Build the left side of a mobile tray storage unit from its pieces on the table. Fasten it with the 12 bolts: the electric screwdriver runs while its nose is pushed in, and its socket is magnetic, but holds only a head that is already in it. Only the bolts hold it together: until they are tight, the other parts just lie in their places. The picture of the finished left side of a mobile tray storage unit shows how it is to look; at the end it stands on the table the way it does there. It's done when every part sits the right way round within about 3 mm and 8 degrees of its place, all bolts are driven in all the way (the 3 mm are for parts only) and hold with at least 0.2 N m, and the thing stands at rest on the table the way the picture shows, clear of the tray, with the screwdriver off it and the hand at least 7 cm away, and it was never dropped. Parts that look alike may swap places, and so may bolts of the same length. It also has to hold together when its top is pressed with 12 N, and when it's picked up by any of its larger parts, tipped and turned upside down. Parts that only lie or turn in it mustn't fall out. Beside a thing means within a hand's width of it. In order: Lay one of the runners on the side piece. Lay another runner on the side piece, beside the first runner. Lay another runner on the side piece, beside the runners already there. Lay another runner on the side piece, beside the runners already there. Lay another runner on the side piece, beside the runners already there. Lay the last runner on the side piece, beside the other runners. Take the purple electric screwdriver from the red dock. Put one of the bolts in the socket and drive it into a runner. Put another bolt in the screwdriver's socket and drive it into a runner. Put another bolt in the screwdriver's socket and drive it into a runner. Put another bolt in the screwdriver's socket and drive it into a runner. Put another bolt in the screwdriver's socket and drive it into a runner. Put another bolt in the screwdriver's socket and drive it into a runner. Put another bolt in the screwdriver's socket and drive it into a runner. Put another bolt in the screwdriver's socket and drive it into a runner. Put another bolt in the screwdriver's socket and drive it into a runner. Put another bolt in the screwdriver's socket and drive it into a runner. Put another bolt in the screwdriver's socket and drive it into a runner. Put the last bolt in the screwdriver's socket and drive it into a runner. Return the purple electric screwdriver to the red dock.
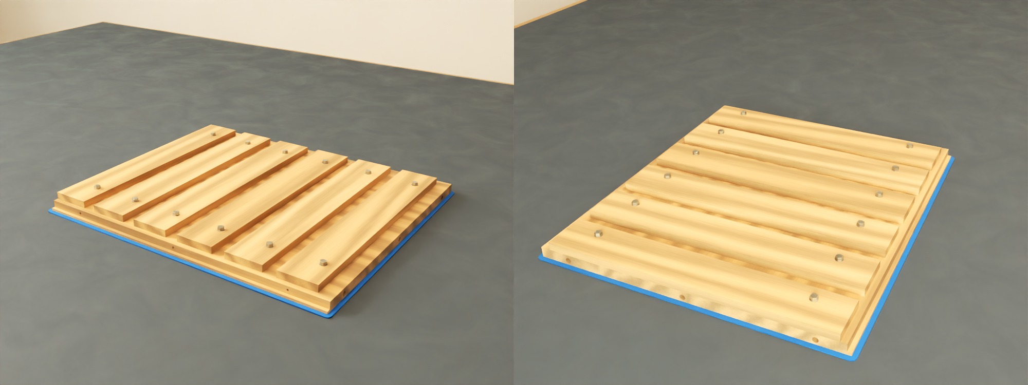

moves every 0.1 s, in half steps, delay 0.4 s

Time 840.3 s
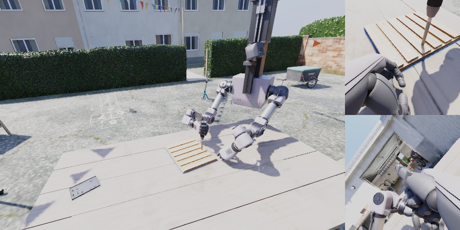C524 R558631483596499472472495404000t565595580i521535564m505532559r489530558l472541570e572661576 L577679466514583554595473516003t516466609i522440610m505456574r489460566l473462559e643652502

R500474498
R502480500
hold
R500496500
hold
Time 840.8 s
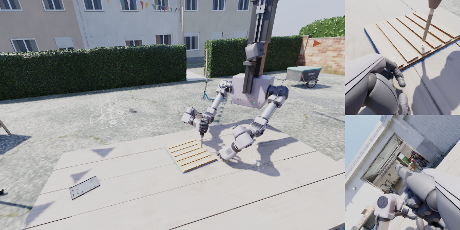C524 R558626483596498472472495404000t565595580i521535564m505532559r489530558l472541570e571659575 L577679466514583554595473516003t516466609i522440610m505456574r489460566l473462559e643652502

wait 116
Li500501500
R497496503 L505500495500496500500t500498499i500502499
R492492506500502500500 L515500489499490498500t501495498i500504498m500500498r500500498l500500498
R490490508 L533498475495478495500t500499500i500501500m500500501r500500501l500500501
R491492510500502502500 L548496462492468492500m500500501r500500501l500500501
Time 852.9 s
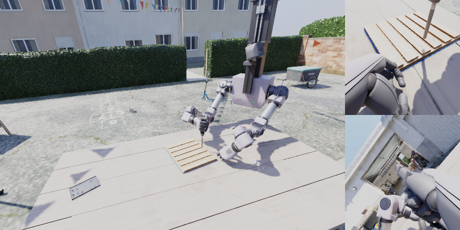C524 R558624483596498472472495404000t565595580i521535564m505532559r489530558l472541570e571659575 L577679466514583554595473516003t516466609i522441610m505456574r489460566l473462559e643652502

R488486514500502502500 L569496447488456489500r500500501l500500501
R481482520502504500500 L584494436487448486500
R475476525502504500500 L589492429487444485500
R475476527500504502500 L587490429487444485500
R473472528500504502500 L588492427487442485500
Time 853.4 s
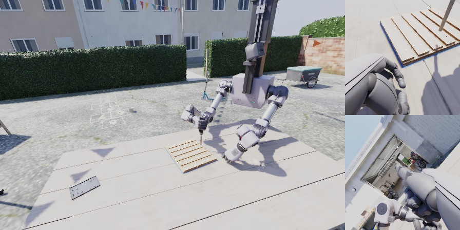C524 R555621486596498470470495405000t565595580i521535564m505532559r489530558l472541570e569659577 L589678456505586551585469543001t516465608i522442610m505456574r489460566l473462560e650658502

R470472530500504500500 L585494428487444485500
R469468534500506500500 L585496430488444483500
R469468536500506502500 L583494432487444485500
R467468535500506502500 L585494432485442484500
R469468534 L584494434485444484500
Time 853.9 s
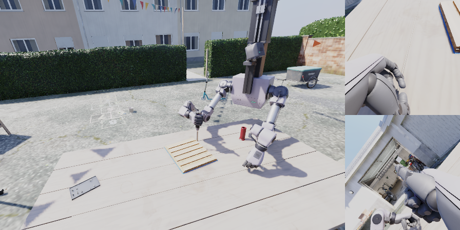C524 R548615493594498466466495406000t565595580i521535564m505532559r489530558l472541570e562657584 L611677437492591540548468582001t516465608i522442610m505456574r489460566l473462560e663664498

R469468534500504500500 L587494431486442482500
R469470534500506500500 L585496430488444483500
R469470534500506500500 L587494429485442484500
R473474528500504502500 L585494432485442484500
R475476527500504502500 L585496432487444485500
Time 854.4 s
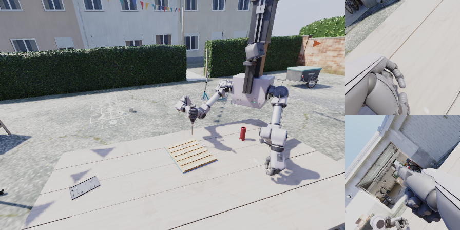C524 R541608501593498462462495407000t565595580i521535564m505532559r489530558l472541570e555654594 L631675420488596525502475597001t516465608i522442610m505456574r489460566l473462560e673665492

R475476527500504500500 L587496429488442483500
R478480521500504500500 L582494436487446485500
R484486515 L571494445487452485500
R489490510 L554494456491462487500
R492490508 L537498468494474492500
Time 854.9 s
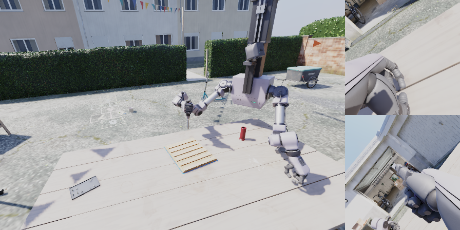C524 R534601509591498458458495409000t565595580i521535564m505532559r489530558l472541570e549649602 L653674401493599509450489586001t516465608i522442610m505456574r489460566l473462560e679660483

R494492507500502502500 L521500482497486495500
R497496503 L507502496499494498500
hold
hold
hold
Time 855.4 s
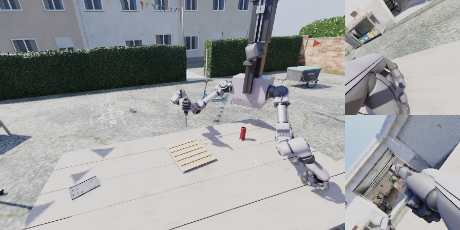C524 R531598512590498456456494410000t565595580i521535564m505532559r489530558l472541570e546647605 L666673391500600500426500568001t516465608i522442610m505456574r489460566l473462560e680654477

hold
L500500500 B505501495
B516503482
B531505465
B545506450
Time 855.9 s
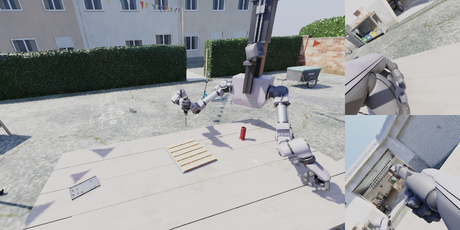C524 R531598512590498456456494410000t565595580i521535564m505532559r489530558l472541570e546647605 L666673391500600500426500568001t516465608i522442610m505456574r489460566l473462560e680654477

B555507439
B559508434
B558508434
B552507442
B540505456
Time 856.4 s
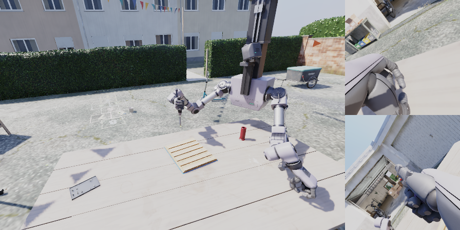C524 R510598517582498442442494418000t565595580i521535564m505532559r489530558l472541570e540647607 L624673376500600500438500578001t516465608i522442610m505456574r489460566l473462560e655654462

B526504470
B511502485
B509505488
B519511476
B534518457
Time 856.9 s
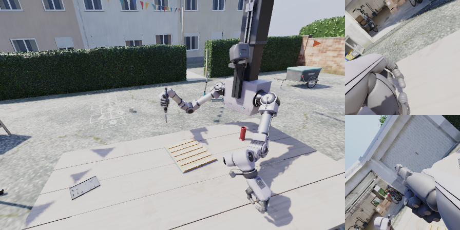C524 R487598526571499430430494429000t565595580i521535564m505532559r489530558l472541570e532647610 L577673368500600500451500587001t516465608i522442610m505456574r489460566l473462560e618654446

B546523443
B553527435
B554527434
B550525438
B542521448
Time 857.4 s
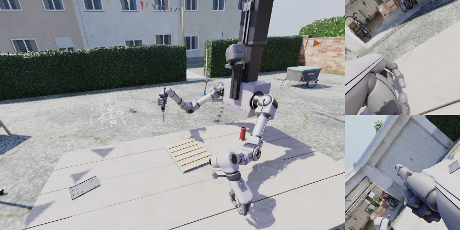C524 R478598532563498422422494437000t565595580i521535564m505532559r489530558l472541570e531647610 L550673365500600500462500592001t516465608i522442610m505456574r489460566l473462560e598654437

B530515462
B516509479
B508506488
B510511483
B520521466
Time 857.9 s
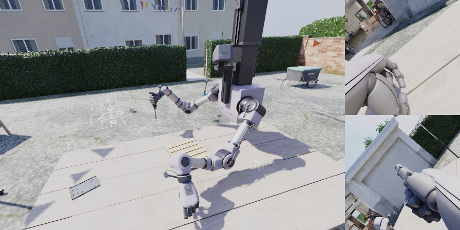C524 R461598543546498411411494454000t565595580i521535564m505532559r489530558l472541570e529647609 L496673365500600500481500598001t516465608i522442610m505456574r489460566l473462560e559654427

B531532449
B540540437
B543543433
B542541435
B537537441
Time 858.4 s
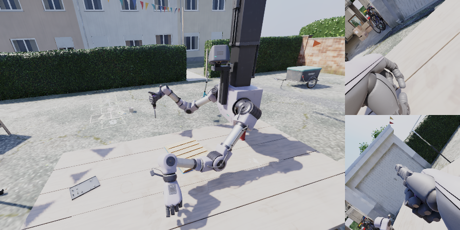C524 R458598549537498407407495463000t565595580i521535564m505532559r489530558l472541570e531647607 L476674368500600500491500600001t516465608i522442610m505456574r489460566l473462560e543655422

L501502504 B530530451
B519520468
B509509486
B505509489
B508519477
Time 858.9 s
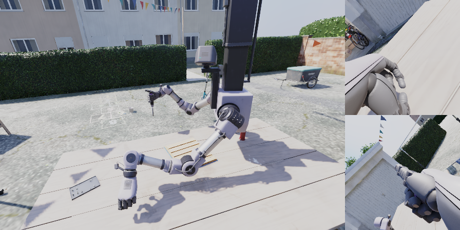C524 R448598559514498401401494486000t565595580i521535564m505532559r489530558l472541570e535647600 L424673379500600500514500599001t516465608i522442610m505456574r489460566l473462560e506654417

B515533459
B522546445
B526553436
B527554435
B526551438
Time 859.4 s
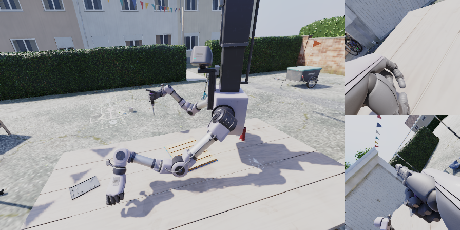C524 R450598562507499400400495493000t565595580i521535564m505532559r489530558l472541570e538647595 L413674384500600500521500598001t516465608i522442610m505456574r489460566l473462560e493654416

B521543448
B516533460
B508518477
hold
hold
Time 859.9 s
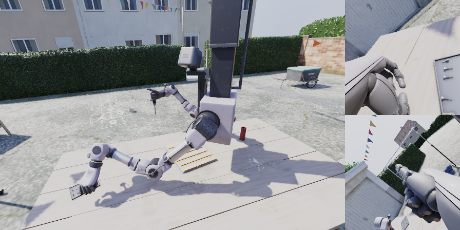C524 R450598566485498401401494515000t565595580i521535564m505532559r489530558l472541570e544647579 L375673400500600500542500591001t516465608i522442610m505456574r489460566l473462560e461654414

hold
hold
hold
hold
hold
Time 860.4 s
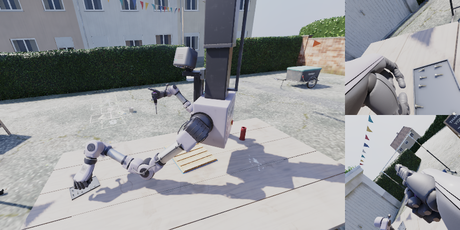C524 R451598567481498402402494519000t565595580i521535564m505532559r489530558l472541570e545647577 L370673405500600500546500589001t516465608i522442610m505456574r489460566l473462560e456654414

hold
hold
hold
hold
hold
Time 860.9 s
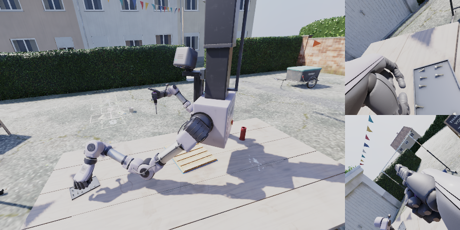C524 R451598567481498402402494519000t565595580i521535564m505532559r489530558l472541570e545647577 L369673404500600500546500589001t516465608i522442610m505456574r489460566l473462560e456654414

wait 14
L498502500
L492508500
L484514500
L477524501500498500500
L473530502
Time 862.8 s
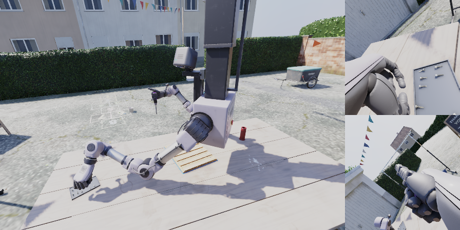C524 R450598567481498402402494519000t565595580i521535564m505532559r489530558l472541570e545647577 L369673404500600500546500589001t516465608i522442610m505456574r489460566l473462560e456654414

L473532502
L479528501500498502500
L488520499
L496510499
L498504500
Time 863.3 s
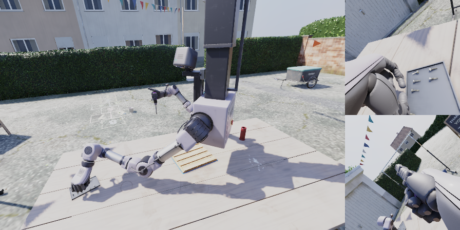C524 R450598567481498402402494519000t565595580i521535564m505532559r489530558l472541570e545647577 L363680404500600500545500589001t516465608i522442610m505456574r489460566l473462560e453651417

hold
hold
hold
hold
L502502500
